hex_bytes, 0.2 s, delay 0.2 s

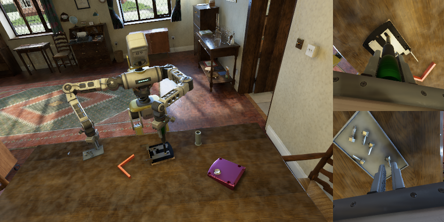R -628 946 994, 0 100 0, 4 0 100, 13. L -109 782 884, 1 100 -1, -61 -1 -79, 35. Base. Camera 987, -6 57 82, 99 11 0

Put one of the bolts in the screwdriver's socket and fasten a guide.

800800800800800800E1B7F5805833800800800FEF800800800
